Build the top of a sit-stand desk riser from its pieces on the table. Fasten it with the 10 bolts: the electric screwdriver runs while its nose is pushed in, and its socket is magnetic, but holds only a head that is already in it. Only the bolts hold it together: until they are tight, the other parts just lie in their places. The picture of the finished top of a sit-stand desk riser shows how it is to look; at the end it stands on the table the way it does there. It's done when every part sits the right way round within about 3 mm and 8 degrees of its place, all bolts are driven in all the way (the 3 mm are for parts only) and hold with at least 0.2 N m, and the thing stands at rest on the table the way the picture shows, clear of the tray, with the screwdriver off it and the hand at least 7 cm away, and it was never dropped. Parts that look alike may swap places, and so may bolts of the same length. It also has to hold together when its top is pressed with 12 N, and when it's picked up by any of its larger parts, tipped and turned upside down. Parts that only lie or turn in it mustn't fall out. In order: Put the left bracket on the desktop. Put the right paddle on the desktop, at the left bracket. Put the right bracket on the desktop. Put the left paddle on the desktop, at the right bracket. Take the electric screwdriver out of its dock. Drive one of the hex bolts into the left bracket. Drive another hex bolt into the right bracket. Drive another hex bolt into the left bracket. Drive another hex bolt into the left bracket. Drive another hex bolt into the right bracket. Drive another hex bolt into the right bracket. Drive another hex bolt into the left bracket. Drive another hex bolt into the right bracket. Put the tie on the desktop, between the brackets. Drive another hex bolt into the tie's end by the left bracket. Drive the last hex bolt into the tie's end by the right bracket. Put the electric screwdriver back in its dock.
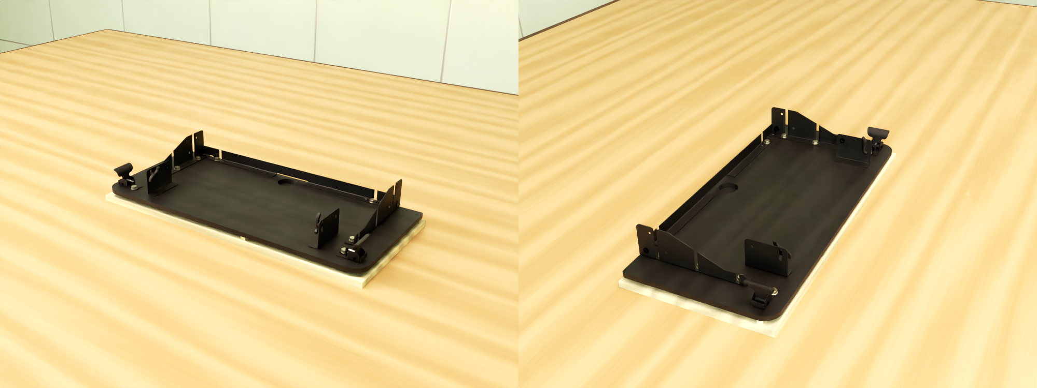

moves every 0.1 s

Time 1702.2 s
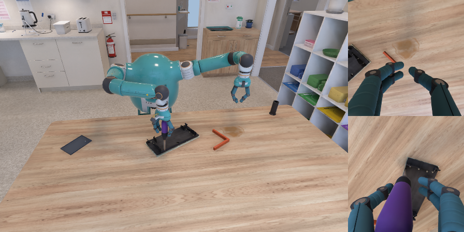C533 R486667470502600501419501558047t500468646i512531647m488532647e418613501 L596644518501600500599499487010t500514646i512488646m488487647e600605590

R500500500t500517496i500487497m500486498
Rt500528490i500478493m500478494
Rt500531487i500475492m500474492
Rt500522491i500481494m500480494
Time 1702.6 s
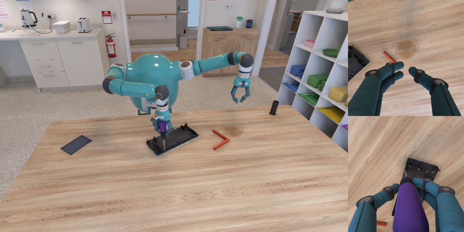C533 R486667470502600501419500558025t500480642i512522644m488523645e418613501 L596644518501600500599499487010t500514646i512488646m488487647e600605590

Rt500519493i500484496m500483495
Rt500516495i500486497m500486496
Rt500524490i500480494m500479493
R500500500t500526488i500478492m500478492
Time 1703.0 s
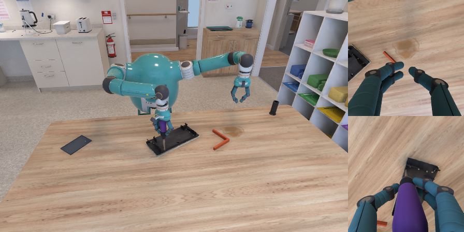C533 R486667470502600501419501558025t500480643i512522645m488522645e418613501 L596644518501600500599499487010t500514646i512488646m488487647e600605590

Rt500527487i500477492m500476492
hold
hold
hold
Ri500477491
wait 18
Rm500476491
hold
hold
hold
hold
hold
hold
hold
hold
R498500503498500498500
R496500506495500496500
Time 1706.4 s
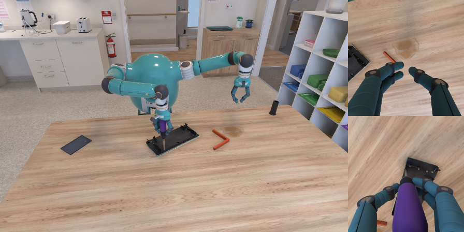C533 R486667471503600499419503558025t500480643i512521646m488522646e417613501 L596645518501600500599499487010t500514646i512488646m488487647e600605590

R492501510492500494500
R490502513490500493500e465495500
R489504515488500492500 Le500500500
R489505516487500491500e464497503
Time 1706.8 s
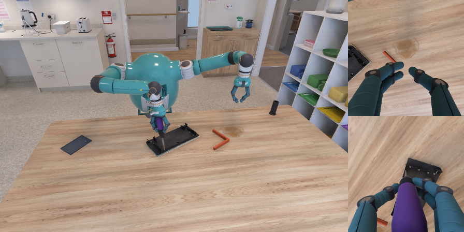C533 R482668477514598483420521556025t500480643i512521646m488522646e403612500 L596645518501600500599499487010t500514646i512488646m488487647e600604591

R488505516488500491500m500477491 Le500503499
R491503513490500492500e473498504
R494503508495500496500
R499495502
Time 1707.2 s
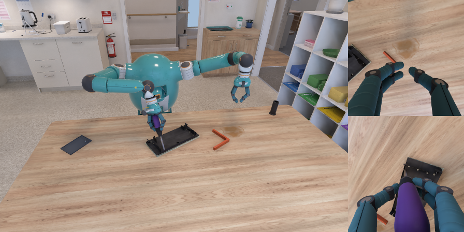C533 R479669481523593472422535552025t500480643i512521646m488522646e391611502 L595644518501600500599499487010t500514646i512488646m488487647e600606590

R500493500
R500491501500500500500
R499492501
R499494501
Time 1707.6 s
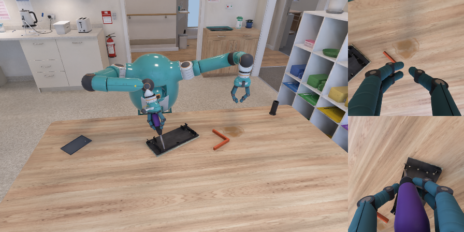C533 R479667481523593472422535552025t500480643i512521646m488522646e391610502 L596644518501600500599499487010t500514646i512488646m488487647e600606590

hold
hold
hold
hold
hold
hold
hold
hold
hold
Rt500526488
hold
hold
hold
hold
hold
hold
hold
hold
hold
Rm500476490
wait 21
Ri500476490
hold
hold
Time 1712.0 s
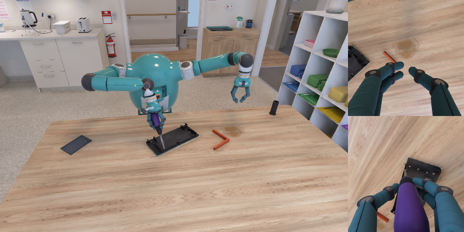C533 R479666481523593472422535552025t500480643i512521646m488522646e391610502 L596644518501600500599499487010t500514646i512488646m488487647e600606590

hold
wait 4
R500492500
R500481500
R491473502500502500500
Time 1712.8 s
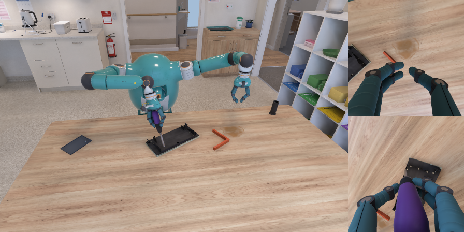C533 R478661481523593472422535553025t500480643i512521646m488522646e391608503 L596644518501600500599499487010t500514646i512488646m488487647e600606590

R476473505502504501500
R464479506503505502500
R457490507503506502500
R456497507503507502500e465495515
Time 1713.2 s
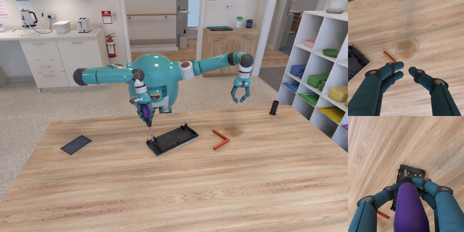C533 R462654484518595473426531560025t500480643i512521646m488522646e380604507 L595644518501600500599499487010t500514646i512488646m488487647e600606590

R456500507504507503500
R458500506505508503500
R458501506505509503500
R458501505505509503500
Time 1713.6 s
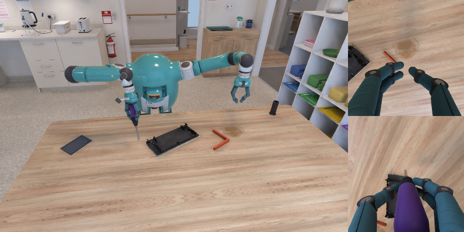C533 R444655487512597478433524571025t500480643i512521646m488522646e366604514 L596645518501600500599499487010t500514646i512488646m488487647e600606590

R457501504506509503500e472498521
R457501503506509502500 Le500499500
R457501503506510502500
R456500503506510502500
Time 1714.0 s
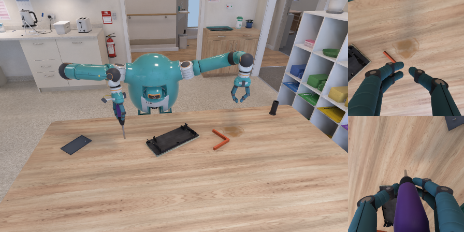C533 R425656488506599485444516581025t500480643i512521646m488522646e354603524 L596644518501600500599499487010t500514646i512488646m488487647e600605590

R455502503506510502500
R455501503505509502500
R454502504506509502500
R454502503506509501500
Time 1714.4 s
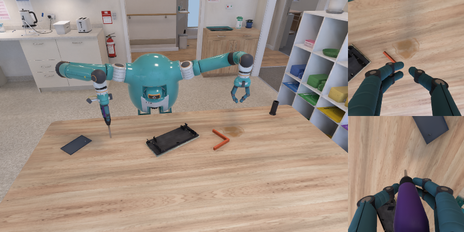C533 R405657490503600493455507589025t500480643i512521646m488522646e343605535 L595644518501600500599499487010t500514646i512488646m488487647e600605590

R453503503505509501500
R453503503505508501500
R452503504505508501500
R452503504504507500500
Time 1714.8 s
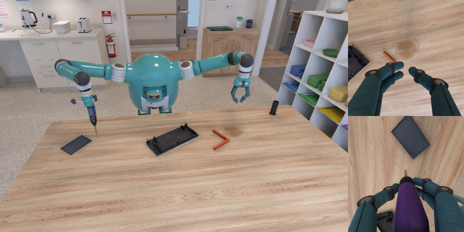C533 R384659491501600500467500594025t500480643i512521646m488522646e336606547 L595644518501600500599499487010t500514646i512488646m488487647e600605590

R452504505504506500500
R458507505503505500500
R468511504502504501500
R481512502501502501500
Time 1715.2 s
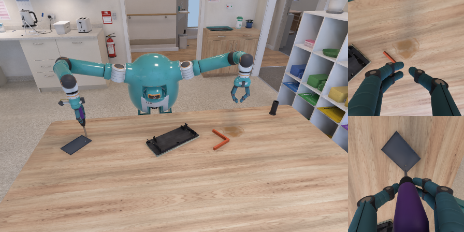C533 R368663493502600504473496596025t500480643i512521646m488522646e332606556 L595644518501600500599499487010t500514646i512488646m488487647e600605590

R493511500
R499508500
Rt500526489
hold
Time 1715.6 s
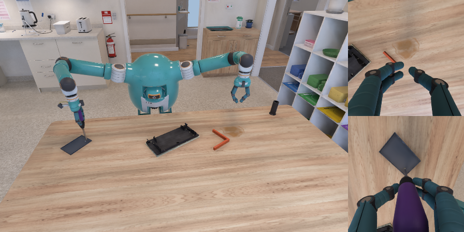C533 R367666493501600504473496596025t500479644i512521646m488521646e332606557 L595644518501600500599499487010t500514646i512488646m488487647e600605590

hold
hold
Rt500527487
hold
hold
hold
hold
hold
hold
hold
hold
hold
hold
hold
hold
hold
hold
hold
hold
hold
Rm500477491
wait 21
Rm500478491
hold
hold
hold
hold
hold
hold
hold
hold
hold
hold
Rt500528486
hold
hold
hold
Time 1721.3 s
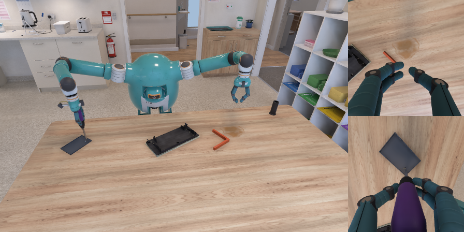C533 R367666493501600504473496596025t500479644i512521646m488521646e332606557 L595644518501600500599499487010t500514646i512488646m488487647e600605590

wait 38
R499500499
R496501499499500500500
R495503499498500499500
R495503500498500499500
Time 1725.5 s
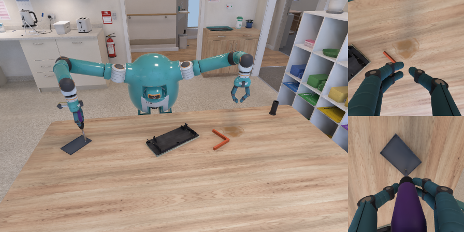C533 R365667493502600502473498596025t500479644i512521646m488521646e332606558 L595644518501600500599499487010t500514646i512488646m488487647e600605590

R497503500498500500500
R499502500
R500502500
R500501500i500477491m500478492
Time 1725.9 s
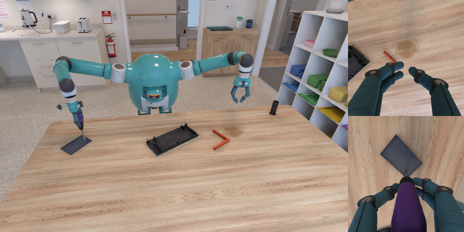C533 R365668493502600501473500596025t500479644i512521646m488521646e331606559 L595644518501600500599499487010t500514646i512488646m488487647e600605590

R501501500
hold
Rm500478491
Ri500477490
hold
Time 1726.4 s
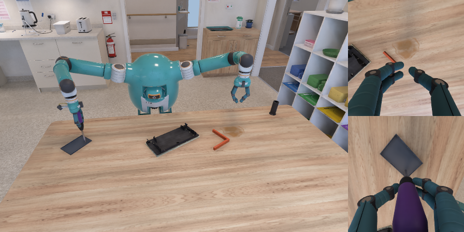C533 R365669493502600501473500596025t500480644i512521646m488522646e331606559 L595644518501600500599499487010t500514646i512488646m488487647e600605590

hold
hold
hold
hold
hold
hold
R500500500
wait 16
R499500500500503500500
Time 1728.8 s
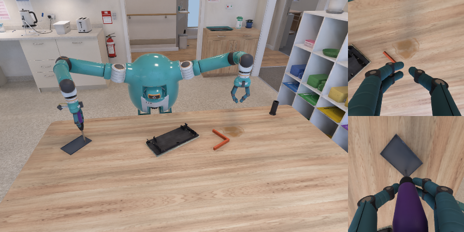C533 R365669493502600501474500596025t500480644i512521646m488522646e331606559 L595644518501600500599499487010t500514646i512488646m488487647e600605590

R497499498500509500500
R494499496500518500500
R492499494500527500500
R490499492500533500500
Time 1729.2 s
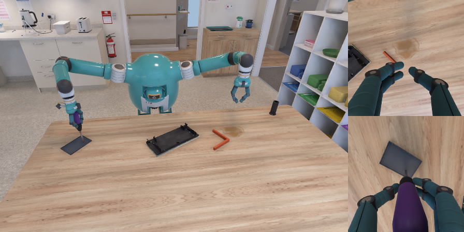C533 R362669491502600500505499600025t500480644i512521646m488522646e331606559 L595644518501600500599499487010t500514646i512488646m488487647e600605590

R489499492500535500500
R488499492500536500500
R488499492500537500500
R489499493500537500500
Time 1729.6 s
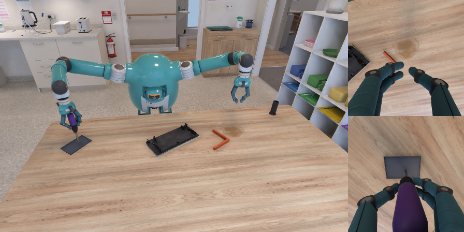C533 R357669487503600499556499583025t500480644i512521646m488522646e332606558 L595644518501600500599499487010t500514646i512488646m488487647e600605590

R489499493500537500500
R489499492500537501500
R490499492500537501500
R490499492500537500500
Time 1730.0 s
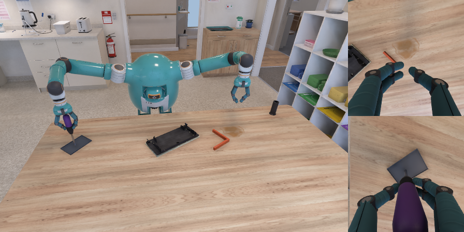C533 R353669484501600498591499541025t500480644i512521646m488522646e332606557 L595644518501600500599499487010t500514646i512488646m488487647e600605590

R490499492500537500500
R490499493500537500500
R489499493499537500500
R489499493499537500500
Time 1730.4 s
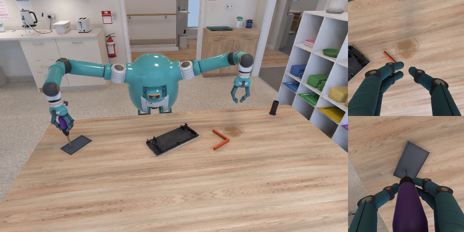C533 R348669480500600497599499486025t500480644i512521646m488522646e332607555 L595644518501600500599499487010t500514646i512488646m488487647e600605590

R489499493500537500500
R488499493500536500500
R488499492500535500500
R488499493500527500500
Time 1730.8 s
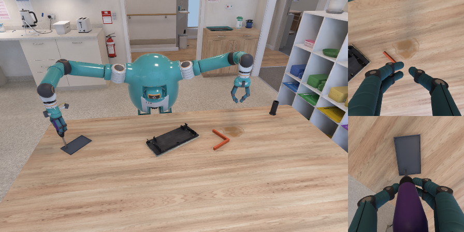C533 R343669477499600498579499439025t500480644i512521646m488522646e333608553 L595644518501600500599499487010t500514646i512488646m488487647e600605590

R488499495500514500500
R490499498
R492499500500501501500
R494499501
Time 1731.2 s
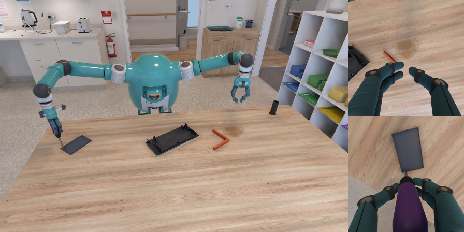C533 R339669476499600498574499433025t500480644i512521646m488522646e333608552 L595644518501600500599499487010t500514646i512488646m488487647e600605590

R496499501
R498499500
R499498500
R502494500500495501500
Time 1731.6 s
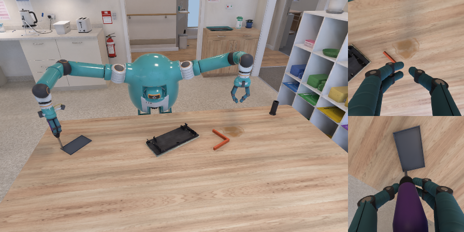C533 R338669476498600498574500433025t500480644i512521646m488522646e333608552 L595644518501600500599499487010t500514646i512488646m488487647e600605590

R507489498501488504500e503496495
R513490497503480508500
R518493495506472512500
R520499495508468513500
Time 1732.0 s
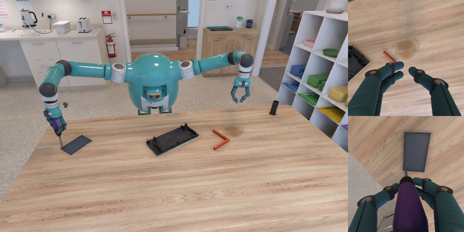C533 R343665475485599501591514462025t500480644i512521646m488522646e335608548 L595645518501600500599499487010t500514646i512488646m488487647e600605591

R521500495509467512500
R521502496511467512500e512501478
R521503496513467512500
R521504495515468512500
